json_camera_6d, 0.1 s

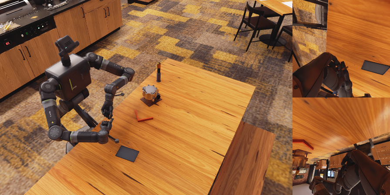R -258 163 1630, 29 -76 58, -42 44 79, 9, tips 18 30 107, 18 64 108, 7 44 74, -10 40 66, -21 39 60. L -266 160 1622, 17 91 -37, 48 -41 -78, 0, tips 18 -40 106, 19 -56 107, 7 -45 62, -10 -43 56, -22 -42 51. Base. Camera 1383, -2 -74 -67
{"right": {"position": [-0.258, 0.163, 1.630], "rotation": [0.859, 0.472, 0.197, -0.422, 0.438, 0.794], "gripper": 0.009, "thumb": [0.018, 0.030, 0.107], "index": [0.018, 0.064, 0.108], "middle": [0.007, 0.044, 0.074], "ring": [-0.010, 0.040, 0.066], "little": [-0.021, 0.039, 0.060]}, "left": {"position": [-0.266, 0.160, 1.622], "rotation": [0.861, 0.051, 0.505, 0.480, -0.406, -0.778], "gripper": 0.000, "thumb": [0.018, -0.040, 0.106], "index": [0.019, -0.056, 0.107], "middle": [0.007, -0.045, 0.062], "ring": [-0.010, -0.043, 0.056], "little": [-0.022, -0.042, 0.051]}, "base": [0.000, 0.000, 0.000]}

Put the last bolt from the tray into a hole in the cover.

{"right": {"position": [-0.265, 0.184, 1.615], "rotation": [0.860, 0.472, 0.196, -0.422, 0.438, 0.794], "gripper": 0.009, "thumb": [0.018, 0.029, 0.107], "index": [0.018, 0.064, 0.108], "middle": [0.007, 0.044, 0.074], "ring": [-0.010, 0.040, 0.065], "little": [-0.021, 0.039, 0.060]}, "left": {"position": [-0.268, 0.153, 1.625], "rotation": [0.862, 0.050, 0.504, 0.480, -0.403, -0.779], "gripper": 0.000, "thumb": [0.018, -0.042, 0.104], "index": [0.020, -0.053, 0.106], "middle": [0.007, -0.045, 0.063], "ring": [-0.010, -0.043, 0.056], "little": [-0.021, -0.041, 0.051]}, "base": [0.000, 0.000, 0.000]}
